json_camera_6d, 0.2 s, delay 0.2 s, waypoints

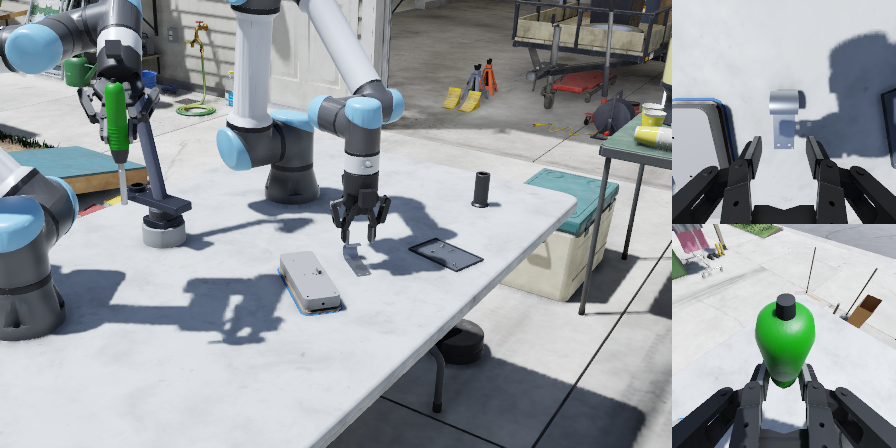R -355 -155 1236, 13 87 -48, -98 4 -18, 31. L 50 21 1666, -3 92 40, 95 -10 29, 50. Camera 758, 2 -92 -40
{"right": {"position": [-0.355, -0.155, 1.236], "rotation": [0.133, -0.495, -0.859, -0.983, 0.045, -0.178], "gripper": 0.031}, "left": {"position": [0.050, 0.021, 1.666], "rotation": [-0.305, -0.389, 0.869, 0.952, -0.097, 0.291], "gripper": 0.050}}

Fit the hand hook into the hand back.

{"right": {"position": [-0.355, -0.156, 1.236], "rotation": [0.131, -0.496, -0.858, -0.983, 0.050, -0.179], "gripper": 0.022}, "left": {"position": [0.039, 0.024, 1.703], "rotation": [-0.306, -0.373, 0.876, 0.952, -0.106, 0.287], "gripper": 0.050}}
